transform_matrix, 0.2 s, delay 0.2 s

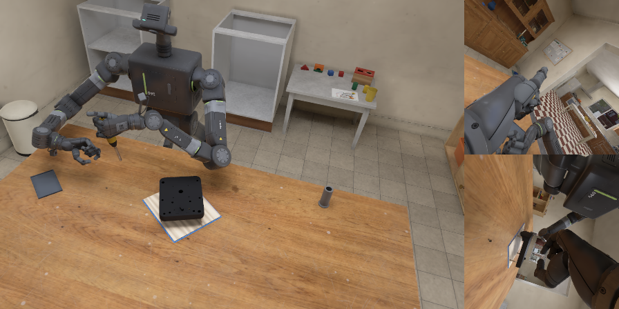R 427 -146 145, 41 84 -36, -88 47 7, 3, tips 18 34 106, 18 61 108, 6 43 74, -10 41 66, -21 39 59. L 433 -108 375, -6 -100 -1, -100 6 -5, 0, tips 66 -95 79, 21 -34 65, 6 -30 59, -11 -27 54, -29 -43 71. Base. Camera 1317 624 1126, -75 -17 -65, -27 96 7
right matrix: -0.226 -0.882 0.413 0.427 -0.287 0.465 0.837 -0.146 -0.931 0.070 -0.358 0.145; gripper: 0.003; thumb: 0.018 0.034 0.106; index: 0.018 0.061 0.108; middle: 0.006 0.043 0.074; ring: -0.010 0.041 0.066; little: -0.021 0.039 0.059
left matrix: -0.052 -0.997 -0.062 0.433 -0.007 0.063 -0.998 -0.108 0.999 -0.051 -0.010 0.375; gripper: 0.000; thumb: 0.066 -0.095 0.079; index: 0.021 -0.034 0.065; middle: 0.006 -0.030 0.059; ring: -0.011 -0.027 0.054; little: -0.029 -0.043 0.071
base: 0.000 0.000 0.000

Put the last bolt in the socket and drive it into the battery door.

right matrix: -0.559 -0.717 0.416 0.447 -0.423 0.678 0.601 -0.144 -0.713 0.160 -0.682 0.132; little: -0.021 0.039 0.060
left matrix: 0.053 -0.990 -0.133 0.452 -0.097 0.128 -0.987 -0.008 0.994 0.065 -0.089 0.360; gripper: 0.001; thumb: 0.064 -0.096 0.079; index: 0.021 -0.035 0.062; middle: 0.005 -0.033 0.058; ring: -0.011 -0.028 0.051; little: -0.029 -0.043 0.070
